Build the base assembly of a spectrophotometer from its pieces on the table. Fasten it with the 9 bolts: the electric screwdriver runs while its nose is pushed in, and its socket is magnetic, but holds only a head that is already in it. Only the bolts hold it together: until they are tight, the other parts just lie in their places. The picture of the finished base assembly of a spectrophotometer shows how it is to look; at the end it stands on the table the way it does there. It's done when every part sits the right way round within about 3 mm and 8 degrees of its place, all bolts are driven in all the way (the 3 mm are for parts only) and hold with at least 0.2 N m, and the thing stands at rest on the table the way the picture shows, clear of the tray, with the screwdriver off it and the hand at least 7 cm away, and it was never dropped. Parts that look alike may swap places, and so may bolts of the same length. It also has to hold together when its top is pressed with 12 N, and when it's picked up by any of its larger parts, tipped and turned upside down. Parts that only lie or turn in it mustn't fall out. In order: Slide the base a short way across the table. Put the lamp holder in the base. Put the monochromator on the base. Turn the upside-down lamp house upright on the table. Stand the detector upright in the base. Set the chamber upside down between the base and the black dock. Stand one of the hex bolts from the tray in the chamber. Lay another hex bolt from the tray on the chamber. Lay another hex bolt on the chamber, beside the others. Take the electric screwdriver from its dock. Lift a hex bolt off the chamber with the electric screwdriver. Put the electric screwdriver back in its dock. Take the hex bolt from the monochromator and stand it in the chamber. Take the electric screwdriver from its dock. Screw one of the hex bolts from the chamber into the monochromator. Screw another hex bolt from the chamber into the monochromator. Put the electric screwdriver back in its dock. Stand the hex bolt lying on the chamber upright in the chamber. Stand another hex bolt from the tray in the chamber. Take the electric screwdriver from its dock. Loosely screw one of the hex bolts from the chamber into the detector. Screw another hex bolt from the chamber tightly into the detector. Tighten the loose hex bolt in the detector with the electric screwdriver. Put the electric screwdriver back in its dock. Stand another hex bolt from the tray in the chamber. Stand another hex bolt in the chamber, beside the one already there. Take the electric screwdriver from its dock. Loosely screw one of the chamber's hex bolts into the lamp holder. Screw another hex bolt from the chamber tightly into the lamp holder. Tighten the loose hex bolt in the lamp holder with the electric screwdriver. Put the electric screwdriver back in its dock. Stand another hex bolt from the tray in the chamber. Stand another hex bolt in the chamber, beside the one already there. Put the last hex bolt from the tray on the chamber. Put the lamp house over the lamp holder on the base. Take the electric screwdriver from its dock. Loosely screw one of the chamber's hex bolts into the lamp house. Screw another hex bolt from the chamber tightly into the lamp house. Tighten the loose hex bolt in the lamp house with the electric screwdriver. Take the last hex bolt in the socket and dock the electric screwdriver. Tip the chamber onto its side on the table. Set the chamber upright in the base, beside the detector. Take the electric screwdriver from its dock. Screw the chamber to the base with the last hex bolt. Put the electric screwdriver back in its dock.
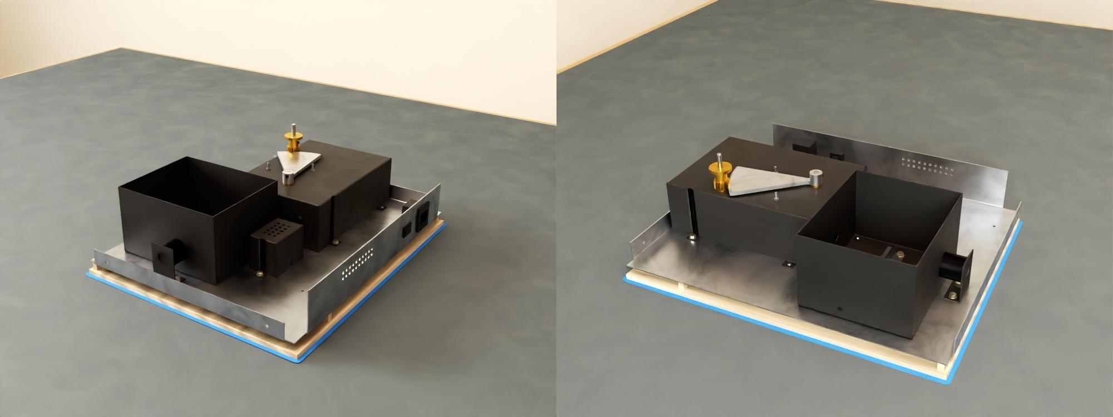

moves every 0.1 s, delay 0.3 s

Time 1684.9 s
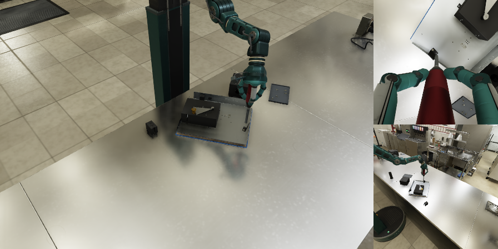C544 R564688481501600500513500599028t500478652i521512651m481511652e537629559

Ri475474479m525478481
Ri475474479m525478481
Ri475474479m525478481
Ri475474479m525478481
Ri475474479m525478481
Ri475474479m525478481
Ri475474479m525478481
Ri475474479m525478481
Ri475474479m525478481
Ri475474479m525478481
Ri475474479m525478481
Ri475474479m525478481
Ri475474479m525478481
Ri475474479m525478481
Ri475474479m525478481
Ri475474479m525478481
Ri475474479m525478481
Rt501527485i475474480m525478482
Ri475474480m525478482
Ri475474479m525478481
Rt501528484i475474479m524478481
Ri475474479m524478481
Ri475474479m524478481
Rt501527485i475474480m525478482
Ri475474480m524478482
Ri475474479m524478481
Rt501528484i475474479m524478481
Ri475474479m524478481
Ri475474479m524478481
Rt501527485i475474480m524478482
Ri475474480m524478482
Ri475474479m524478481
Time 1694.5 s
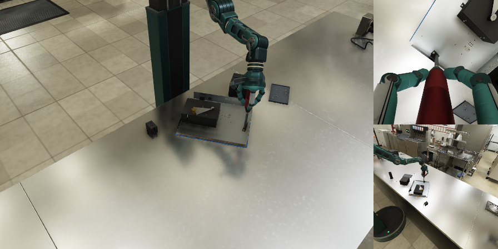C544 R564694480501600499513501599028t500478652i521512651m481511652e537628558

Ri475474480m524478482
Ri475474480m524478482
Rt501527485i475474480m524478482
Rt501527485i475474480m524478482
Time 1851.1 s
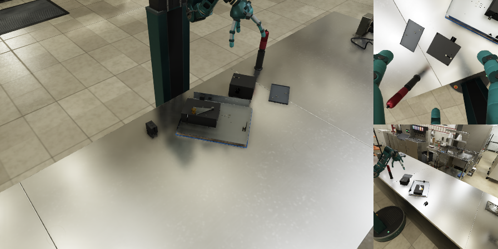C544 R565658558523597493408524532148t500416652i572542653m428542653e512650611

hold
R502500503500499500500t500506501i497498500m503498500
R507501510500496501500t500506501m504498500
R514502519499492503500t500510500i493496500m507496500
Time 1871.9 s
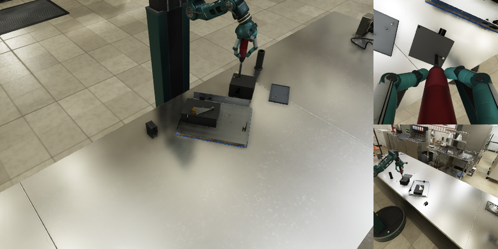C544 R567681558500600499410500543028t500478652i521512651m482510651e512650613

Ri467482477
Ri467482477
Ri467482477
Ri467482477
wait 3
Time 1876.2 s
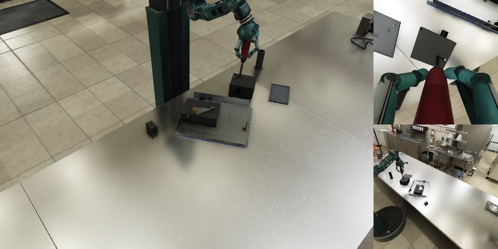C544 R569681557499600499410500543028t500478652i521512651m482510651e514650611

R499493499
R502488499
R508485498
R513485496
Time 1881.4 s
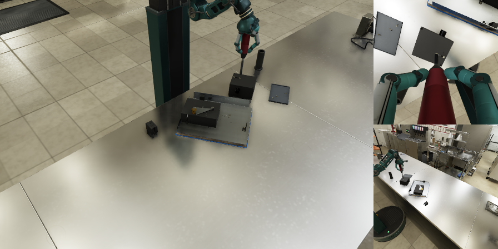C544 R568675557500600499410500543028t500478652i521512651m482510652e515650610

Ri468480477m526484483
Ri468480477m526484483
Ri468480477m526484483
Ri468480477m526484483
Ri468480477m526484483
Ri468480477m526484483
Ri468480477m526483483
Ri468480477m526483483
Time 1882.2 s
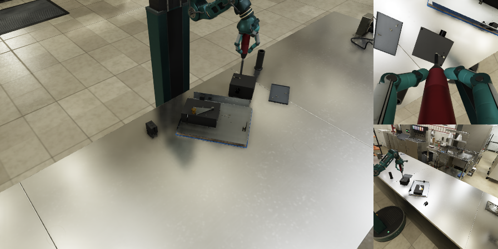C544 R568675557500600499410500543028t500478652i521512651m482510652e515650609

Ri468480477m526483483
Ri468480476m526483482
Ri468480476m526483482
Rm526483482
Ri468480477m526483483
Ri468480477m526483483
Rm526483482
Rm526483482
Rm526483482
Rm526483482
Rm526483482
Rm526483482
Rm526483482
Rm526483482
Rm526483482
Rm526483482
Rm526483482
Rm526483482
Rm526483482
Rm526483482
Rm526483482
Rm526483482
Rm526483482
Rm526483482
Rm526483482
Rm526483482
Rm526483482
Rm526483482
Rm526483482
Rm526483482
Rm526483482
Rm526483482
Rm526483482
Rm526483482
Rm526483482
Rm526483482
Rm526483482
Rm526483482
Rm526483482
Rm526483482
Rm526483482
Rm526483482
Rm526483482
Rm526483482
Rm526483482
Rm526483482
Rm526483482
Rm526482482
Rm526482482
Rm526482482
Rm526482482
Rm526482482
Rm526482482
Rm526482482
Rm526482482
Rm526482482
Rm526482482
Rm526482482
Rm526482482
Rm526482482
Rm526482482
Rm526482482
Rm526482482
Rm526482482
Rm526482482
Rm526482482
Rm526482482
Rm526482482
Rm526482482
Rm526482482
Rm526482482
Rm526482482
Rm526482482
Rm526482482
Rm526482482
Rm526482482
Rm526482482
Rm526482482
Rm526482482
Rm526482482
Rm526482482
Rm526482482
Rm526482482
Rm526482482
Rm526482482
Rm526482482
Rm526482482
Rm526482482
Rm526482482
Rm526482482
Rm526482482
Rm526482482
Rm526482482
Rm526482482
Rm526482482
Rm526482482
Rm526482482
Rm526481482
Rm526481482
Rm526481482
Rm526481482
Rm526481482
Rm526481481
Rm526481481
Rm526481482
Rm526481482
Rm526481481
Rm526481481
Rm526481481
Rm526481481
Rm526481481
Rm526481481
Rm526481481
Rm526481481
Rm526481481
Rm526481481
Rm526481481
Rm526481481
Rm526481481
Rm526481481
Rm526481481
Rm526481481
Rm526481481
Rm526481481
Rm526481481
Rm526481481
Rm526481481
Rm526481481
Rm526481481
Rm526481481
Rm526481481
Rm526481481
Rm526481481
Rm526481481
Rm526481481
Rm526481481
Rm526481481
Rm526481481
Rm526481481
Ri468481477m526481481
Ri468481477m526481481
Ri468481477m526481481
Ri468481477m526481481
Ri468481477m526481481
Ri468481477m526481481
Ri468481477m526481481
Ri468481477m526481481
Ri468481477m526481481
Ri468481477m526481481
Ri468481477m526481481
Ri468481477m526481481
Ri468481477m526481481
Ri468481477m526480481
Ri468481477m526480481
Ri468481477m526480481
Ri468481477m526480481
Ri468481477m526480481
Ri468481477m526480481
Ri468481477m526480481
Ri468481477m526480481
Ri468481477m526480481
Ri468481477m526480481
Rm526480481
Rm526480481
Rm526480481
Rm526480481
Rm526480481
Rm526480481
Rt499526486m526480481
Rm526480481
Rm526480481
Rm526480481
Rm526480481
Ri468481478m526480481
R500498502500499500500i468481478m526480481
R504497507500496500500m526480481
R508496513500492500500m526480481
R513494519501488500500m526480481
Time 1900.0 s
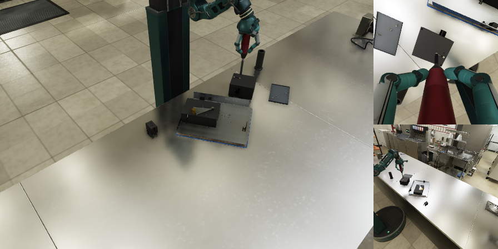C544 R568675557500600499410500543028t500478652i521512651m482510652e515650609

R516493524501484500500m526480481
R518492527500482501500m526480481
R518492528500482501500i468481478m526480481
R519493528501482500500i468481478m526480481
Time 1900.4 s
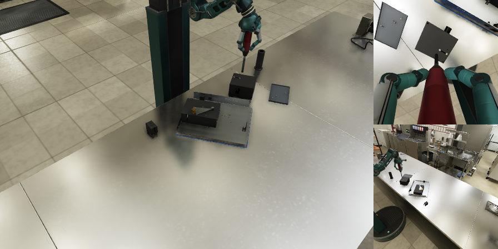C544 R572673564500600500404500530028t500478652i521512651m482510652e517650610

R519493529501482500500i468481478m526480481
R519494529501482500500i468481478m526480481
R520494529501481500500i468481478m526480481
R519494529501481500500i468481478m526480481
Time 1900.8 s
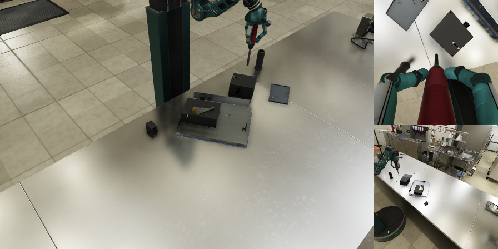C544 R581671575499600499400499503028t500478652i521512651m482510652e520649609

R518494529501482500500i468481478m526480481
R518494529501482500500i468481478m526480481
R519494529501482500500i468481478m526480481
R519493529501482500500i468481478m526480481
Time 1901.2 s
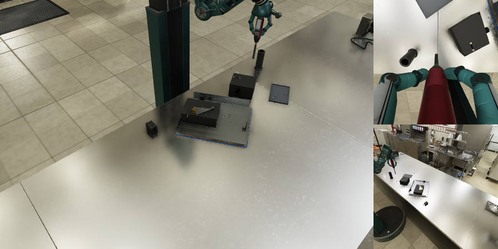C544 R589668588498600499403498475028t500478652i521512651m482510652e526648609

R518494528501482500500i468481478m526480481
R516495525501484500500i468481478m526480481
R514497521501487500500i468481478m526480481
R509503514501491499500i468481478m526480481
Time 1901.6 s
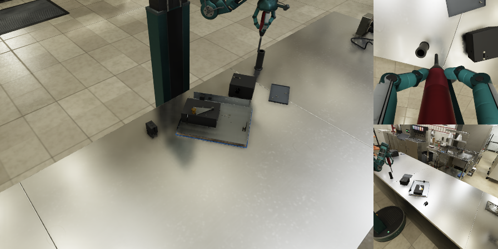C544 R598666600498600500414498450028t500478652i521512651m482510652e534646609

R504508507501495499500i468481478m526480481
Ri468481478m526480481
R499501500500500500500i468481478m526480481
R500499500i468481478m526480481
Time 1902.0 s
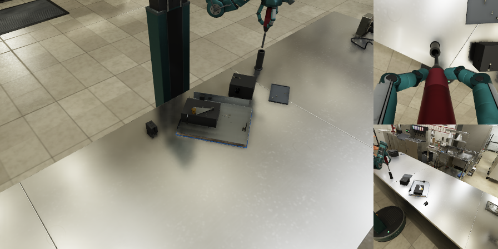C544 R603667608498600500424499435028t500478652i521512651m482510652e537645610

Ri468481478m526480481
Ri468481478m526480481
Ri468481478m526480481
Ri468481478m526480481
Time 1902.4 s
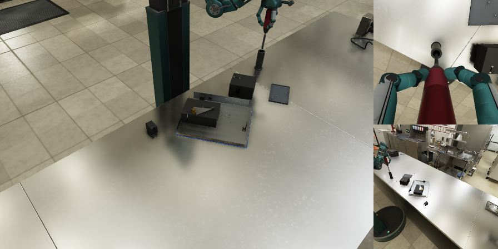C544 R603668608498600500424499435028t500478652i521512651m482510652e537645611

Ri468481478m526480481
Ri468481478m526480481
Ri468481478m526480481
Ri468481478m526480480
Ri468481478m526480480
Ri468481478m526480480
Ri468481478m526480481
Ri468481478m526480481
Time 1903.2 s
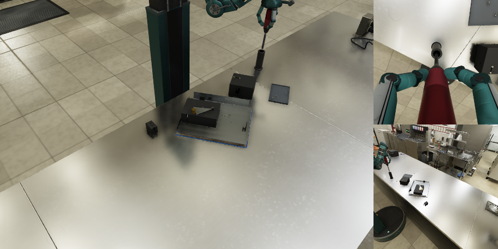C544 R604668608498600500424499435028t500478652i521512651m482510651e537645610

Ri468481478m526480481
R499500500i468481478m526480481
R499508500i469481478m526480481
R498518499i469481478m526480481
R498531500i469481478m526480481
R500540500i469481478m526480481
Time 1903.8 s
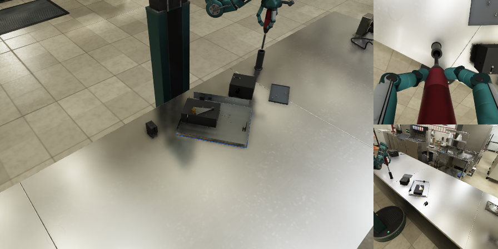C544 R603670608498600500424499435028t500478652i521512651m482510651e536646611

R499543501i469481478m526480481
R499540501i469481478m526480481
R499530500i469481478m526480481
R500519500i469481478m526480481
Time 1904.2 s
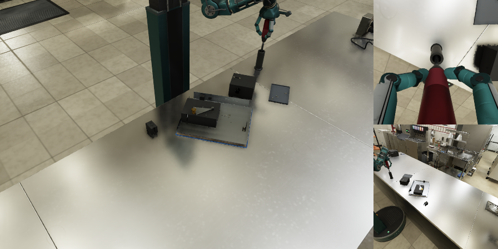C544 R603686608498600500424498435028t500478652i521512651m482510651e530648612

R500512500i469481478m526480481
R499510500i469481478m526480481
Ri469481478m526480480
R499502500i469481478m526480480
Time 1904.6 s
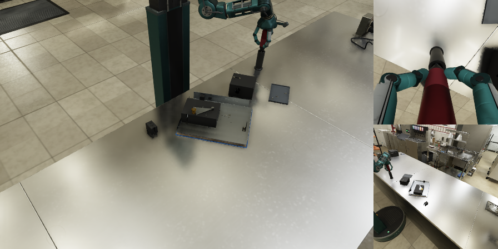C544 R603696608498600500424499435028t500478652i521512651m482510651e528648613

R500500501i469481478m526480480
Ri469481478m526480481
Ri469481478m526480481
R500500501t500515493i481488490m515488491
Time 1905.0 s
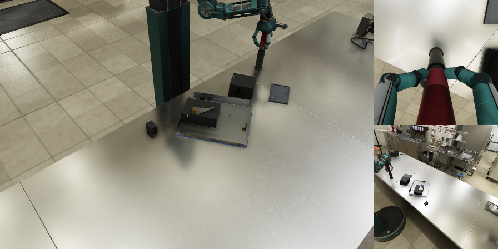C544 R603698608498600500424499435028t500478652i521512651m482510651e527648613

Rt500501499i498499499m502499499
Rt500499500i501500500m499500500
Rt500499500m499501500
Rt500499500i501500500m499501500
Rt500498500m499501500
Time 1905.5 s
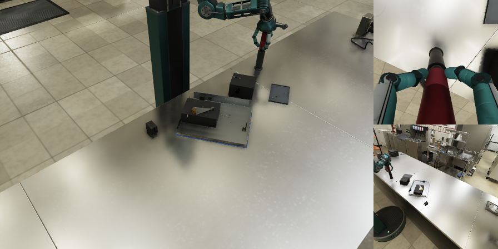C544 R603698608498600500424499435031t500476652i523513652m481511652e527648613

Ri501500500
hold
hold
hold
hold
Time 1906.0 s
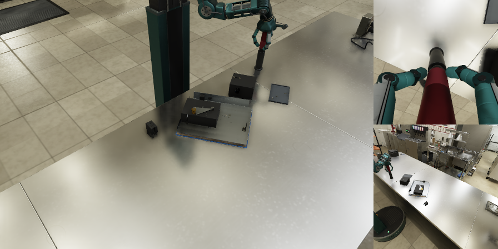C544 R603698608498600500424499435036t500474652i525514652m479512652e527648613

Ri499500499
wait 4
R500501500
hold
R500501500
R500502500
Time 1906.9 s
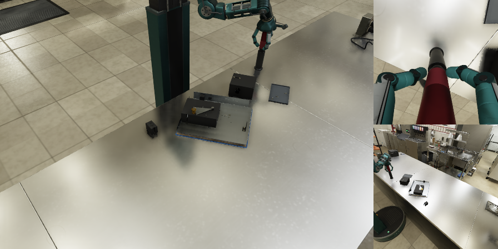C544 R603698608498600500424499435035t500474652i525514651m479512652e527648613

R500502500
R500502500
R500502500i499499501
R500503500
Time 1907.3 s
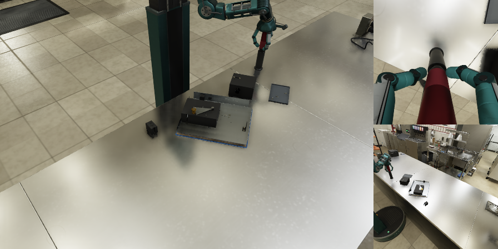C544 R603699608498600500424499435035t500474652i525514651m479512652e527648613

hold
R500504500
R500500500
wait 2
Ri499499499
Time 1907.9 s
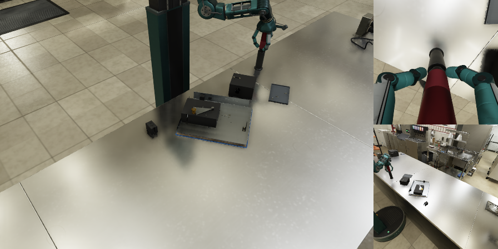C544 R603699608499600500424499435035t500474652i524514652m479512652e527648613

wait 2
Rt500502500i501500500m502499500
Rt500504501m503498501
hold
Rt500504500m499500500
R500501500t500506497i493496498m508496496
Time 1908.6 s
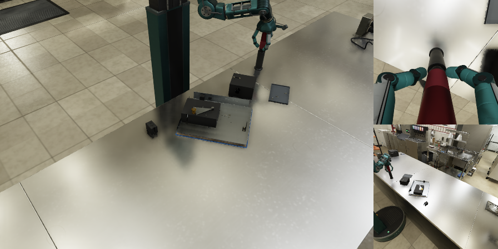C544 R603699608498600500424499435035t500475652i525514652m480512652e527648613

Rt500516492i480489491m520488488
Rt500525486i470482482m531482479
Rt500526485i468482480m532481477
hold
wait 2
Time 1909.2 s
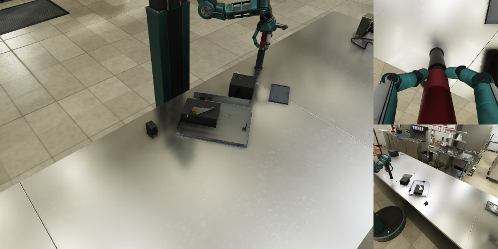C544 R603699608498600500424499435029t500479652i523513651m482510652e527648613

hold
hold
Rt500525486
hold
hold
hold
hold
hold
Rm531482478
hold
hold
hold
hold
hold
hold
hold
hold
hold
hold
hold
hold
Ri469482480
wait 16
Rm530482478
Rm530482478
Rm530482478
Ri468482479m530482478
Ri468482479m530482478
Ri468482479m530482478
Ri468482479m530482478
Ri468482479m530482478
Ri468483479m530482478
Rm530482478
Rm530482478
Rm530481478
Rm530481478
Ri468483479m530481478
Ri468483479m530481478
Ri468483479m530481478
Ri468483479m530481478
Ri468483479m530481478
Ri468483479m530481478
Ri468483479m530481478
Ri468483479m530481478
Ri468483479m530481479
Ri468483479m530481479
Ri468483479m530481479
Ri468483479m530481478
Ri468483479m530481478
Ri468483479m530481478
Ri468483479m530481479
Ri468483479m530481479
Ri468483479m530481479
Ri468483479m530481479
Ri468483479m530481479
Ri468483479m530481479
Ri468483479m530481479
Rt500520489i473486484m525484484
Rt500508497i489494496m510494496
Rt500499500i500500501m500500501
Rt500499500i501501500m499500500
Rt500499499i501501499m499501499
R500501500t500498499i501501499m499501499
Rt500495500i504502500m495503500
Rt500492500i506504500m491505500
Rt500493501i505503501
Ri502501500m495503500
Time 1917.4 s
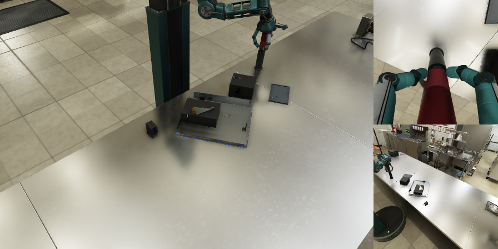C544 R603699608498600500424499435036t500475651i526515652m479512652e527648613

Rt500496501i501501501m497502501
Rt500494500i504502500m495503500
Rt500494500i503502500m495503500
hold
